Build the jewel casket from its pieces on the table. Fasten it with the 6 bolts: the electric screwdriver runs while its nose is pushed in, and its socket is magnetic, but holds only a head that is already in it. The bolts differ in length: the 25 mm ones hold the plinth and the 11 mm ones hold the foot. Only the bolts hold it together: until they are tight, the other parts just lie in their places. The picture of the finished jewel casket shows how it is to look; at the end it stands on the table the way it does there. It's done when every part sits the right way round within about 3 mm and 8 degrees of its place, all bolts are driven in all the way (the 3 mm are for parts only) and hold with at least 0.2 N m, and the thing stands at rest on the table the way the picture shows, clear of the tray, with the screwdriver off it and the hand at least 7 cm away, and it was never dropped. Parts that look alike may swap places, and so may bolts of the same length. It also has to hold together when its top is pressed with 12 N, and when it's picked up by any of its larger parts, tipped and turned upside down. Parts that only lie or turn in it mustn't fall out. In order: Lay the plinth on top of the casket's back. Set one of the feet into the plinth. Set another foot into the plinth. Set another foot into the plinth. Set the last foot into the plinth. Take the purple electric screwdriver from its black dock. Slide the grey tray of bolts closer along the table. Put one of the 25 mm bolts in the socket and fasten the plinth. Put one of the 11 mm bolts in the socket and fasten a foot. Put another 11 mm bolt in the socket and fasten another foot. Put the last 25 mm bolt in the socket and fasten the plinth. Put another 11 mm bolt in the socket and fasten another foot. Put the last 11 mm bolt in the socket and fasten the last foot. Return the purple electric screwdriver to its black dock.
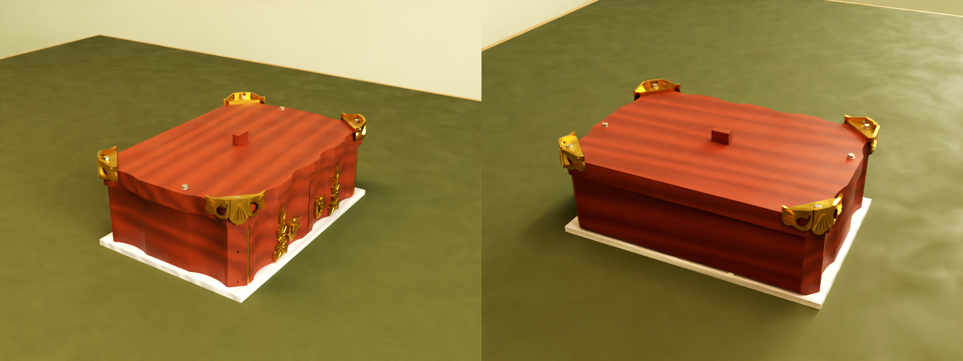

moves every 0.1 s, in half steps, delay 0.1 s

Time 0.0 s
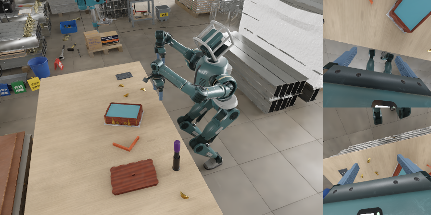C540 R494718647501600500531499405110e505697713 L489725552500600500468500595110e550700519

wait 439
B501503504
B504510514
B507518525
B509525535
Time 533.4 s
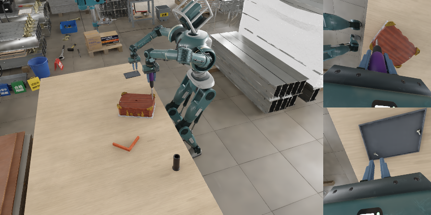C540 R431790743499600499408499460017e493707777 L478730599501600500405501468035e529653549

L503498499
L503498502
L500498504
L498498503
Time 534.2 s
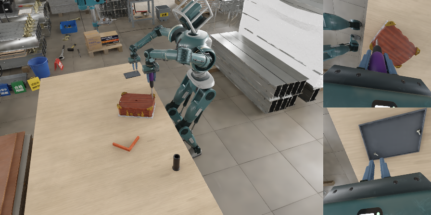C540 R431790743499600499408499460017e493707777 L477730599501600500405501468035e528653549

L501508498
L502510501e498498503
L502510501
L499508502
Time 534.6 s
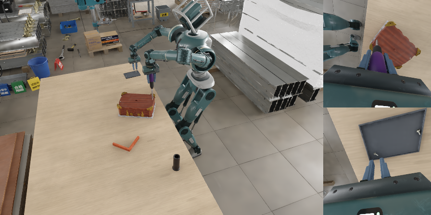C540 R431790743499600499408499460017e493707777 L478732599501600500405501468035e528654549

L500510500
L500510500
L502508501
L502506501
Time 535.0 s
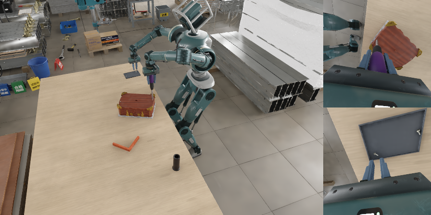C540 R431790743499600499408499460017e493707777 L477734599501600500405501468035e528654549

L500498500
hold
hold
hold
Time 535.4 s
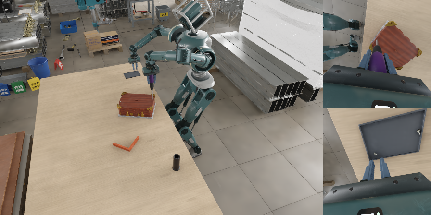C540 R431790743499600499408499460017e493707777 L478734599501600500405501468035e528655549

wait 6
L500500500
L500504500
L500508500
L500512500
L500512500
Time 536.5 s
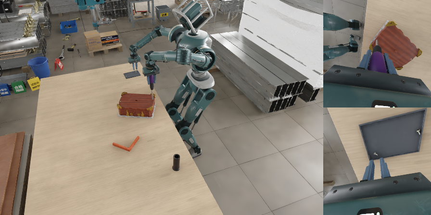C540 R431790744499600499408499460017e493707777 L478735599501600500405501468035e527655549

L500512500
hold
hold
hold
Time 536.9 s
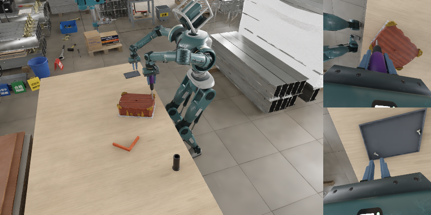C540 R431790744499600499408499460017e493707777 L477735599501600500405501468035e527655549

hold
hold
hold
hold
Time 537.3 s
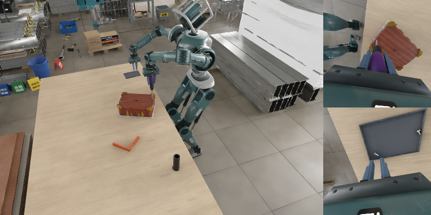C540 R431790743499600499408499460017e493707777 L477735599501600500405501468035e527655549

hold
L500510500
hold
hold
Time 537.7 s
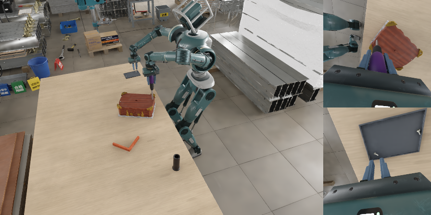C540 R431790743499600499408499460017e493707777 L477735599501600500405501468035e527655549

hold
hold
hold
hold
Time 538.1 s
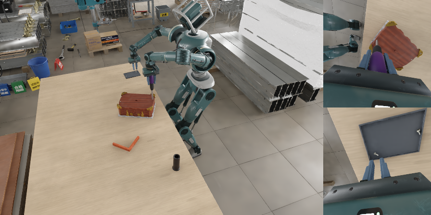C540 R431790744499600499408499460017e493707777 L477735599501600500405501468035e527655549

hold
L502510501
hold
hold
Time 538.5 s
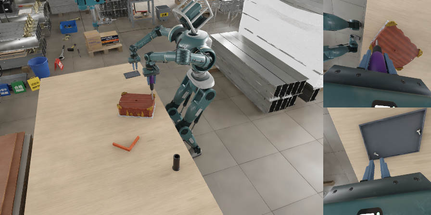C540 R431790744499600499408499460017e493707777 L478736599501600500405500468035e527655549

L500508500
hold
hold
hold
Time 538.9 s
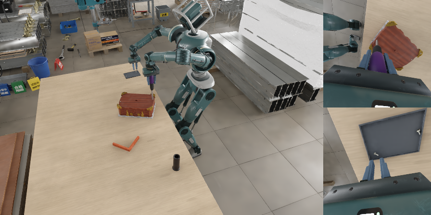C540 R431790744499600499408499460017e493707777 L477736599501600500405501468035e527655549

L500510500
hold
hold
hold
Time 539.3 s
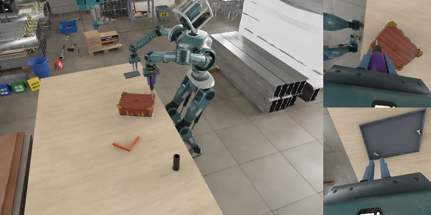C540 R431790744499600499408499460017e493707777 L477736599501600500405501468035e527655549

hold
hold
hold
L500510500
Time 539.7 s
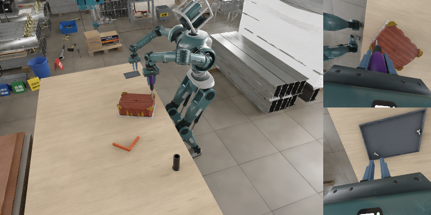C540 R431790744499600499408499460017e493707777 L477736599501600500405501468035e527655549

hold
hold
hold
hold
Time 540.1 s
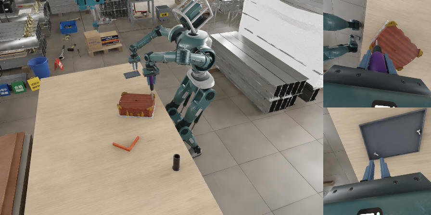C540 R431790744499600499408499460017e493707777 L477736599501600500405501468035e527655549

hold
hold
hold
hold
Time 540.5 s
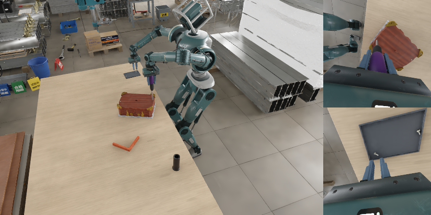C540 R431790744499600499408499460017e493707777 L477736599501600500405501468035e527655549

L500510500
hold
hold
hold
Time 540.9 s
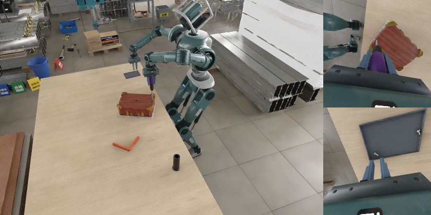C540 R431790744499600499408499460017e493707777 L477736599501600500405501468035e527655549

hold
hold
hold
hold
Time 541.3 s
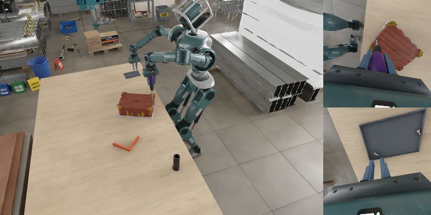C540 R431790744499600499408499460017e493707777 L477736599501600500405501468035e527656549

L500510500
hold
hold
hold
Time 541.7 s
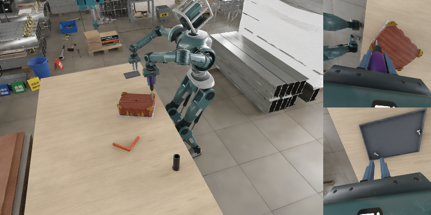C540 R431790744499600499408499460017e493707777 L477736599501600500405501468035e526656549

hold
hold
hold
L500510500
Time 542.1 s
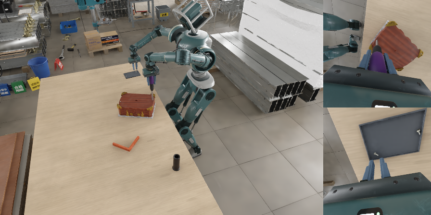C540 R431790744499600499408499460017e493707777 L477737599501600500405501468035e526656549

hold
hold
hold
hold
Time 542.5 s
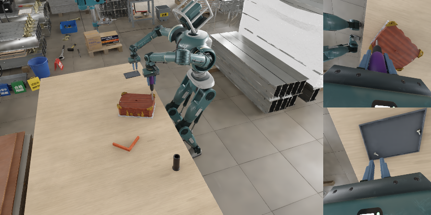C540 R431790744499600499408499460017e493707777 L477737599501600500406501467035e526656549

hold
hold
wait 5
L500506500
L500494500
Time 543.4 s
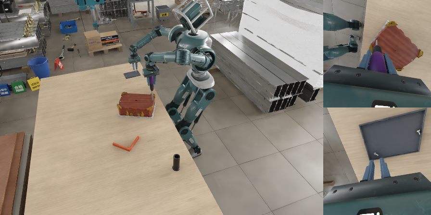C540 R431790744499600499408499460017e493707777 L477737599501600500405501467035e526656549

L500482500
L502472501
L501460503
L500464500
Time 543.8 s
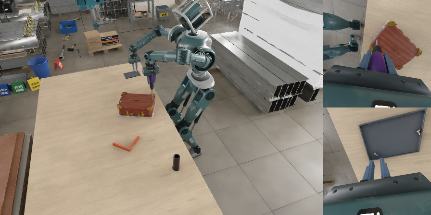C540 R431790743499600499408499460017e493707777 L478732599501600500405501468035e528655549

L498474499
L498486499
hold
hold
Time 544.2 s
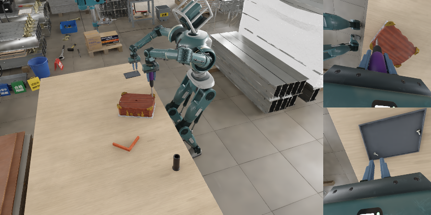C540 R431790743499600499408499460017e493707777 L477728599501600500405501468035e529653549

L502498501
hold
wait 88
R501500498
R504502493
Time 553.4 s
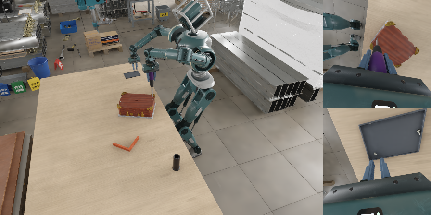C540 R431790743499600499408499460017e493707777 L478728599501600500405501468035e529653549

R503504490
R503506490
R503504490500502500500
R506504490
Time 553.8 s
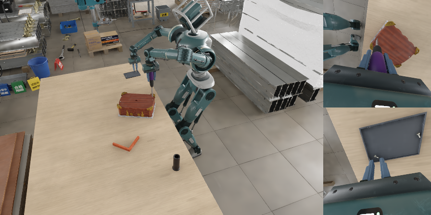C540 R431791742499600499408499461017e492708777 L478728599501600500405501468035e529653549

R506504490
R504504489
R503504490
R504508493
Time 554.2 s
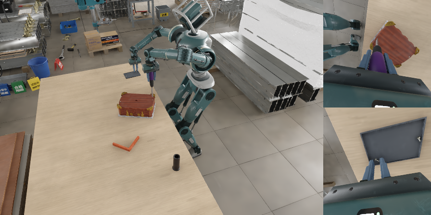C540 R432791739499600499408499461017e492708776 L478728599501600500405501468035e529653549

R502510497
R500512500500502500500
R500512500
R502512501
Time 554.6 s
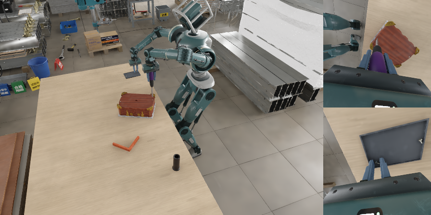C540 R433794739499600499408499462017e492709776 L478728599501600500405501468035e529653549

R500510500
R500500500
hold
hold
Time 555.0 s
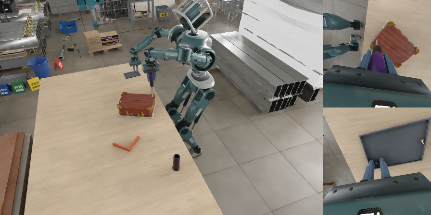C540 R433794739499600499408499462017e492710776 L478728599501600500405501468035e529653549

hold
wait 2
R500500500500500500483
hold
hold
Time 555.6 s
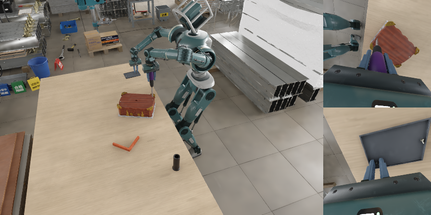C540 R433794739499600499407499462009e492710776 L478728599501600500405501468035e529653549

hold
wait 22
R500496500
R500486496
R501482487500498500500
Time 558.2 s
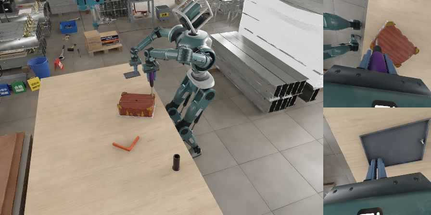C540 R433794738499600499408499462005e492710776 L478728599501600500405501468035e529653549

R500490475
R501502473
R501512482500498500500
R500516491
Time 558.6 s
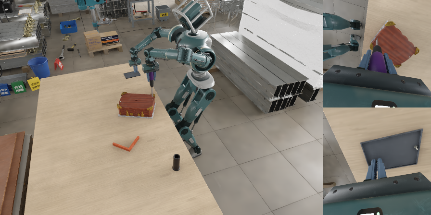C540 R433792734499600499408499461005e491710775 L478728599501600500405501468035e529653549

hold
hold
hold
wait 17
R500500500500500500515
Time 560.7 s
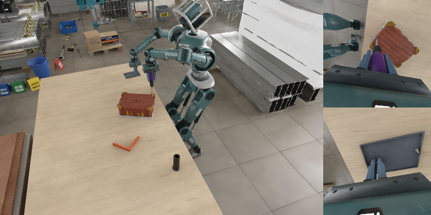C540 R433794733499600499408499460005e490712774 L478728599501600500405501468035e529653549

R500500500500500500513
hold
hold
hold
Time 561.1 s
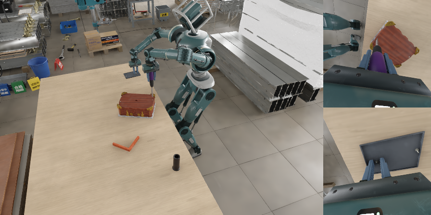C540 R433794733499600499408499460018e490712774 L478728599501600500405501468035e529653549

R500486500
R499470502
R493466512500490500500
R485474522500476500494
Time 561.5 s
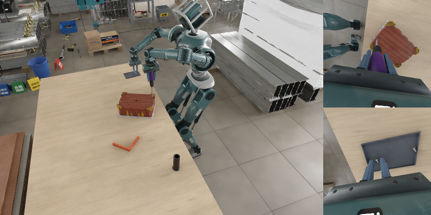C540 R433790733499600499408499460018e490710775 L478728599501600500405501468035e529653549

R484494523500474500500
R489512519500482500500
R494514510500490500500
R498506503
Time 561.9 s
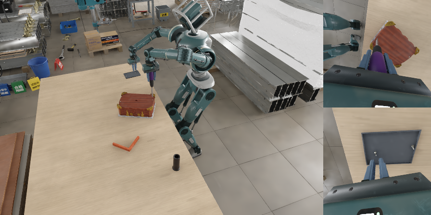C540 R430790738499600499416499446012e491709775 L478728599501600500405501468035e529653549

hold
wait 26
R501502498
R502504497
R504506493
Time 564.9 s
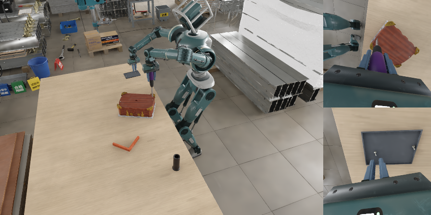C540 R430790738499600499416499446012e491709775 L478728599501600500405501468035e529653549

R505506491
R506506490499500497500
R505506491
R503508495
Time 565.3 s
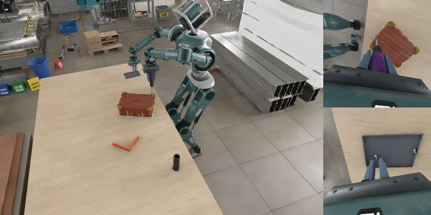C540 R431791736500600499416500445012e490710775 L478728599501600500405501468035e529653549

R503510499
R502512501
R500512500
R500512500
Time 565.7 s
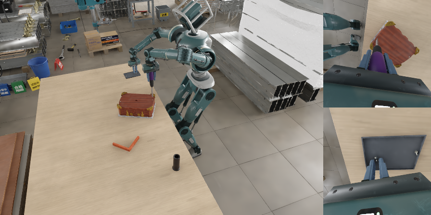C540 R431794735500600499416500445012e490711774 L478728599501600500405501468035e529653549

R500512500
R500500500
hold
hold
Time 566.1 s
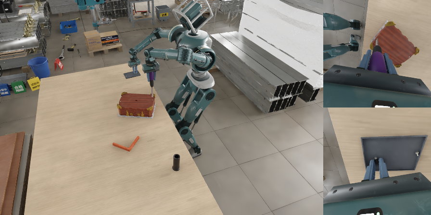C540 R431794735500600499416500445012e490712774 L478728599501600500405501468035e529653549

hold
hold
hold
R500500500500500500495
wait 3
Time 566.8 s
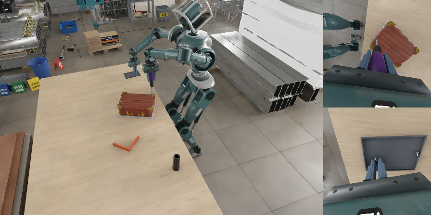C540 R431794735500600499416500445005e490712774 L478728599501600500405501468035e529653549

hold
R502500497
R505500496
R505500496
R503500499500500500495
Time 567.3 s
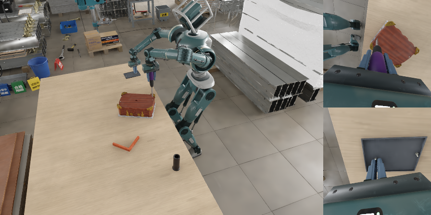C540 R432794735500600499416500446005e490712774 L478728599501600500405501468035e529653549

R501500498
hold
hold
hold
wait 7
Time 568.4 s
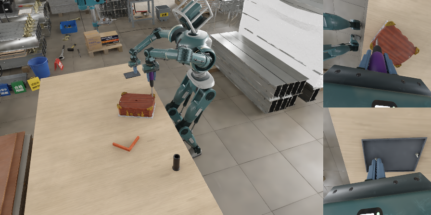C540 R432794734500600499416500446001e490712774 L478728599501600500405501468035e529653549

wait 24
R501488498 L491494508
R500468496 L476488518
R502458471491504495500 L453484533
R507460435479510488500 L437484547
R511468407471512481500 L425490556
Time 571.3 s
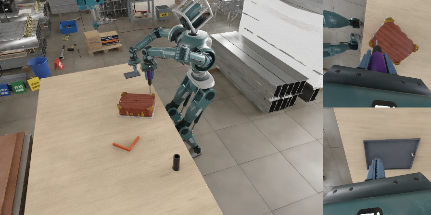C540 R432789732501600496416499446001e490710774 L472726603501600500405501468035e525653553

R509472395465514480500 L420496560
R508478389461514480500 L417506561
R511482387459516479500 L417512561e438520577
R511484387459516479500 L425518554501500503500
